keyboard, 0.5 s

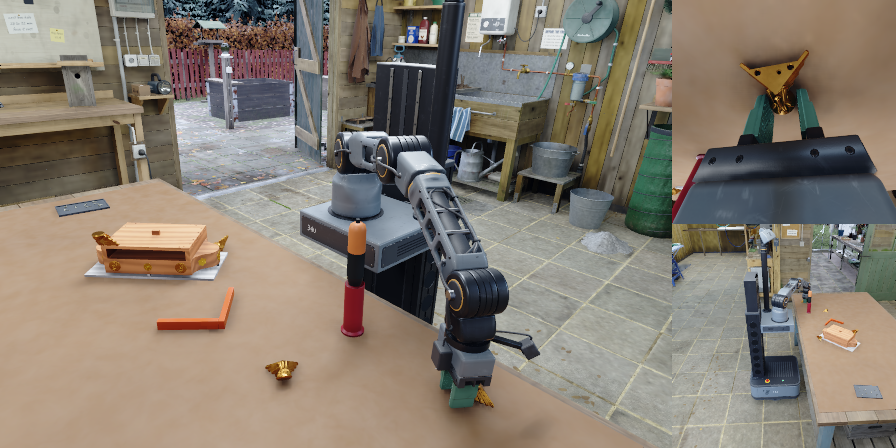R 215 534 577, -2 100 0, 15 1 -99, 31. Base. Camera 549, 1 39 92, 100 -3 0

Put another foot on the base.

-
